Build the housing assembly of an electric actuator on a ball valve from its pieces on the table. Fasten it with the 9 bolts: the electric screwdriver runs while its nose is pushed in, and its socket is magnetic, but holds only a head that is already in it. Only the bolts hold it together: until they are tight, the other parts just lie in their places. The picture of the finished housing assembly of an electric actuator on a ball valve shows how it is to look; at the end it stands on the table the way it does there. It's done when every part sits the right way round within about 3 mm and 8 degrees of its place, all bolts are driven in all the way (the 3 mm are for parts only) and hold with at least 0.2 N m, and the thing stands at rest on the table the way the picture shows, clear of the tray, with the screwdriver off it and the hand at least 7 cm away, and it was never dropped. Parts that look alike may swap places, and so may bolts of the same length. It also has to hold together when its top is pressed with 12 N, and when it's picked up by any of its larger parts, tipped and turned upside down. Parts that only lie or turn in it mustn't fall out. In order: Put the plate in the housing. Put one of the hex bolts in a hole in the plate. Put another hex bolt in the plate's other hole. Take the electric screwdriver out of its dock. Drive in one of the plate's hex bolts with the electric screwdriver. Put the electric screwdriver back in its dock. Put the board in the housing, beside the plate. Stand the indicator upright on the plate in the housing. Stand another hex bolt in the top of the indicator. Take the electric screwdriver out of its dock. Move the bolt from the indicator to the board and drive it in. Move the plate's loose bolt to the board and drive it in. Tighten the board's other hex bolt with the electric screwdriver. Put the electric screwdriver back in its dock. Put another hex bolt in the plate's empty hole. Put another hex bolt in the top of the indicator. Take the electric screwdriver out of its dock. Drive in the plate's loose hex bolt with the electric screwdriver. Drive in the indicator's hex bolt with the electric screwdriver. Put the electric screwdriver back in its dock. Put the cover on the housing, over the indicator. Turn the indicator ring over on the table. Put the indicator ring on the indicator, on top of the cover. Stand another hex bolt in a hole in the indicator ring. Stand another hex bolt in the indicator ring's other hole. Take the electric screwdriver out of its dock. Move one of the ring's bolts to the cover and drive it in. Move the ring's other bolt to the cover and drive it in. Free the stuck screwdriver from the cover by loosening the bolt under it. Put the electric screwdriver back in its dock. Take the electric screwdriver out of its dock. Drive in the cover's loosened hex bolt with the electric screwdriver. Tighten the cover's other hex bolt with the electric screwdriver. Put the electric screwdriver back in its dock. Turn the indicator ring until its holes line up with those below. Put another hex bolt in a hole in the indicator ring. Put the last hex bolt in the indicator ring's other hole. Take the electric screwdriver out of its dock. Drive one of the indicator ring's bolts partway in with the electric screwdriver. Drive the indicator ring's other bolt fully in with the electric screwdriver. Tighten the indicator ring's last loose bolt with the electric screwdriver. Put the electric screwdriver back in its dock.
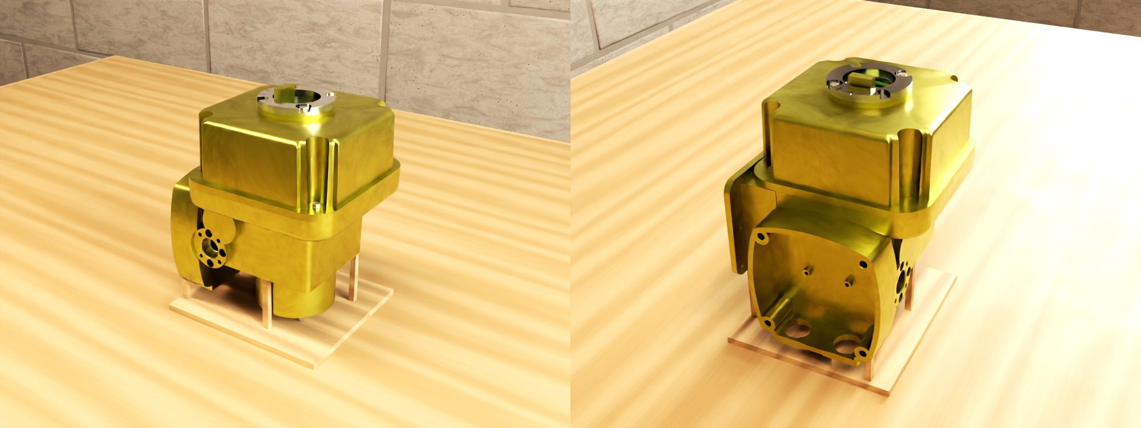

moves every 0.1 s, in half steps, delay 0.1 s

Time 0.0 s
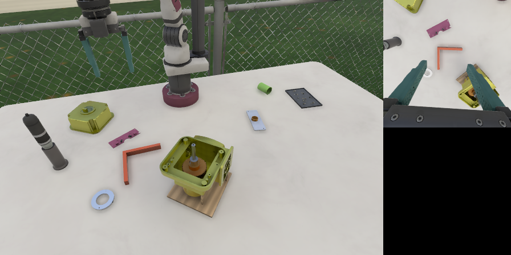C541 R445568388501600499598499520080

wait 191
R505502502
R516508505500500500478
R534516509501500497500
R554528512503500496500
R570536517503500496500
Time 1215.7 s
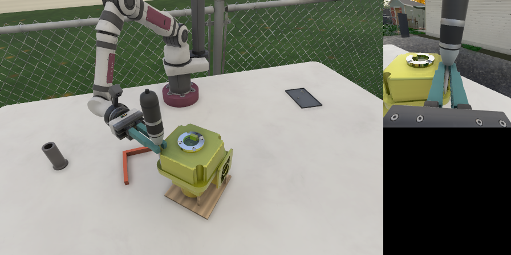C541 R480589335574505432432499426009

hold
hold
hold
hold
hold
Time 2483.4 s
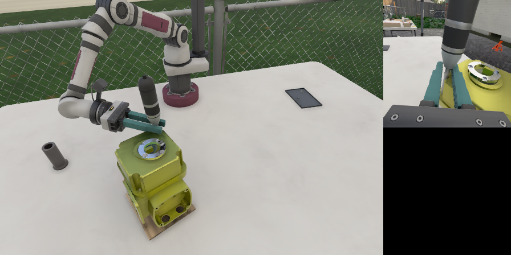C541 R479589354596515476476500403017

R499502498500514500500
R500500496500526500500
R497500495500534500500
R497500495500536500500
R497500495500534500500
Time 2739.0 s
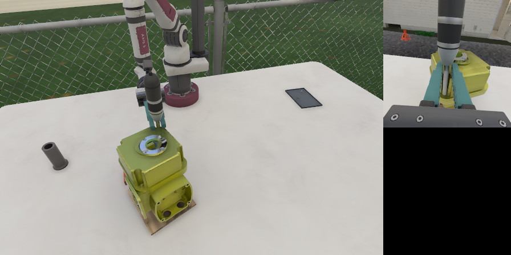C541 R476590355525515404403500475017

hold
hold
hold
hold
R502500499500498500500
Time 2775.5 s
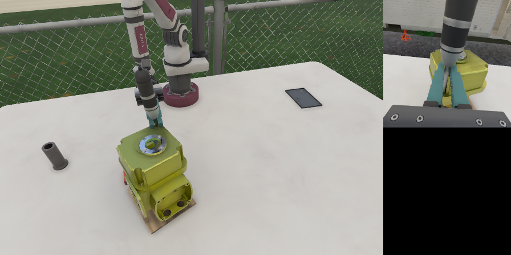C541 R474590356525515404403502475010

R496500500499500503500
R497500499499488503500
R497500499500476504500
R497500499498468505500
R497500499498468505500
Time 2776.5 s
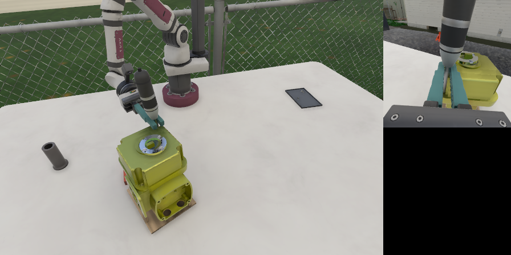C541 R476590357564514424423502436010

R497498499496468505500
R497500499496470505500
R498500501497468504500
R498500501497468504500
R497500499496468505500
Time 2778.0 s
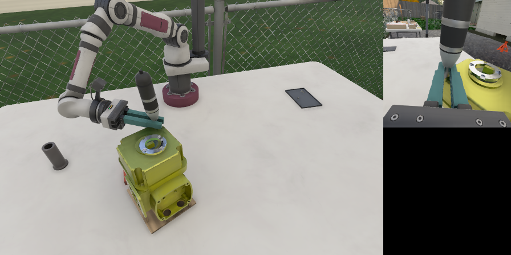C541 R478589359597514480480502402010

hold
hold
hold
hold
R496502497496500502514
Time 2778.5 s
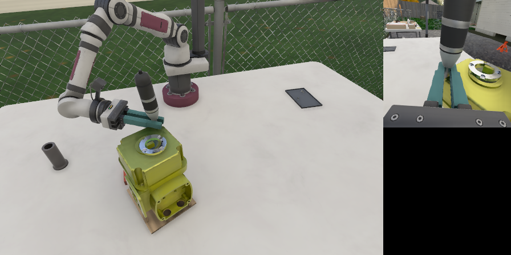C541 R478590359597514480480502402010

R496502497496500502507
hold
R497502499497500504500
hold
R500500500
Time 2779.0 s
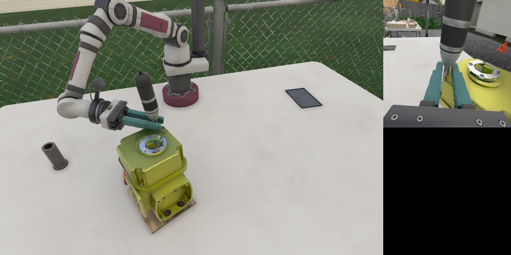C541 R478590358597515481480500402017

hold
R499498498500512500500
R498498496500528500500
R498498496500536500500
R497500495500538500500
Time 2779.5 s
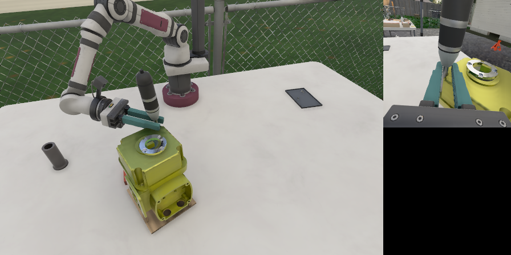C541 R477589358594515468468500405017

R497500495500538500500
R495500496500536500500
R495500496500536500500
R495498496500538500500
R496498497500538500500
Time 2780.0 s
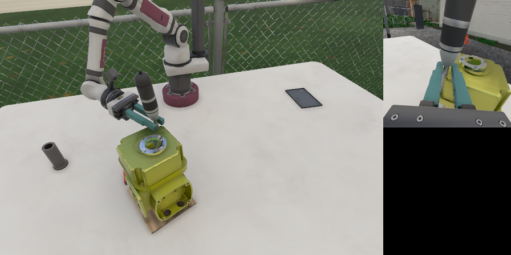C541 R476590356577515438438500422017

R496500497500536500500
R496500497501536502500
R496500497501538502500
R496500497500538500500
R496500497500538500500
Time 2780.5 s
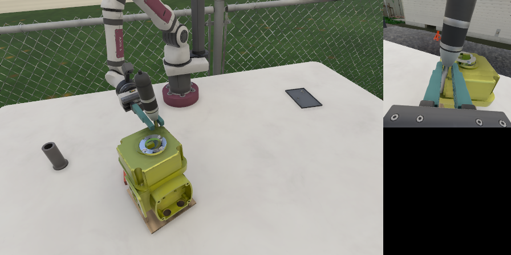C541 R475589356551515416415500448017

R496500497500538500500
R495500498500536500500
R495502498500524500500
R497500499500510500500
hold
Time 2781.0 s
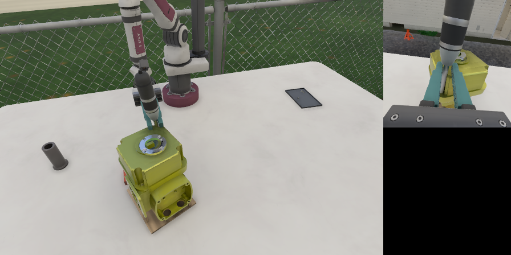C541 R474590356526515405404500474017

R500500500500500500483
hold
hold
hold
hold
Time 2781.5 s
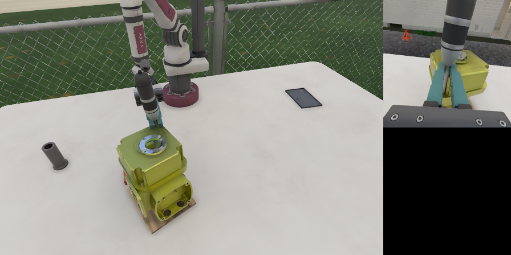C541 R474590356526515405404501474010

hold
hold
R496500497497492504500
R496498497497478504500
R499498498497468504500
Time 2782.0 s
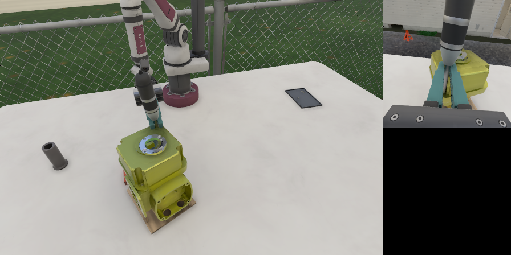C541 R475590356532515406405503469010

R499498498497468506500
R499498498496470505500
R496498497496470505500
R496498497496468505500
R498498496496468505500
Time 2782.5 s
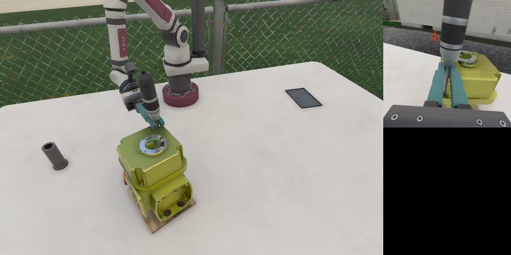C541 R476590356559515421420502441010

R499498498495470503500
R497498499495470503500
R497498499495468503500
R499498498495468503500
R499498498495470503500
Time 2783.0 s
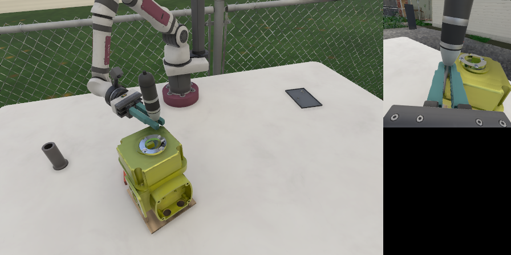C541 R477590357581515443442502419010

R500498500495470503500
R500498500495468503500
R501500497496468502500
R501500497496468500500
R499500498494470501500
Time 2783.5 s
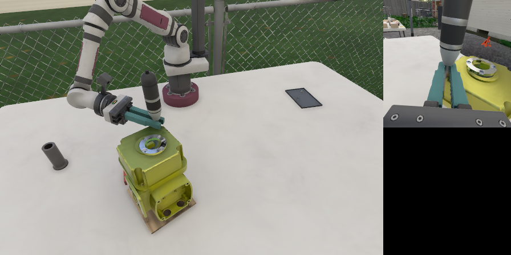C541 R478590358594516470469503405010

R501500497494480501500
R500500496
hold
hold
hold
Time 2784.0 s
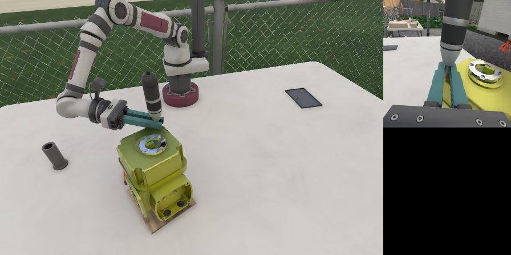C541 R478589358597515482481502402010

hold
hold
hold
hold
hold
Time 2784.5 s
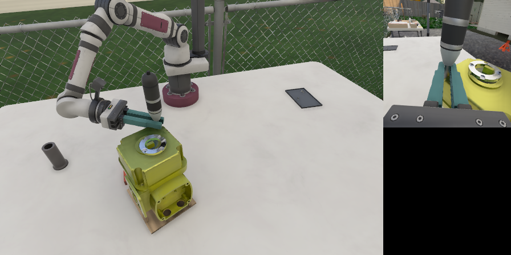C541 R478589358597515482481502402010

R499500498496500500514
R499500498496500500507
hold
R499502498
hold
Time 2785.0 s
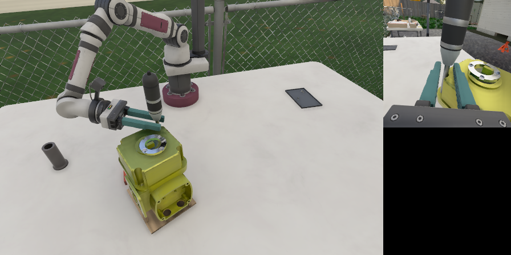C541 R478589358597515482481501402017

hold
R500500500500502500500
R501498497500516500500
R501498497500530500500
R500498496498536501500
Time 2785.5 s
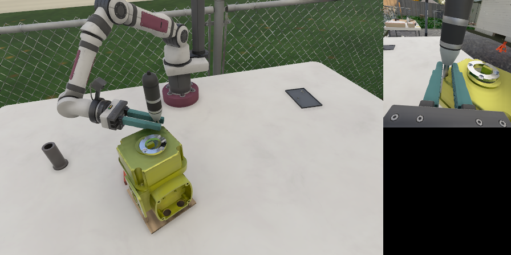C541 R478589358595515474474500404017

R498500496500538500500
R498500496500538500500
R498500496500538500500
R496502497500538500500
R496502497500536500500
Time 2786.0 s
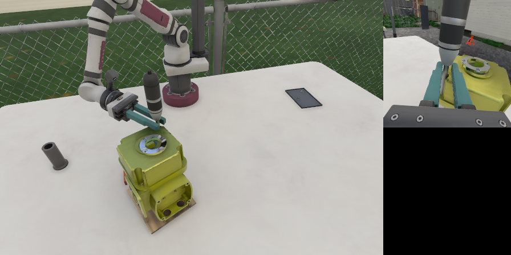C541 R477589357581514443442500418017

R498500496500536500500
R497500495500538500500
R495500496500538500500
R496500497502538499500
R496498497502538499500
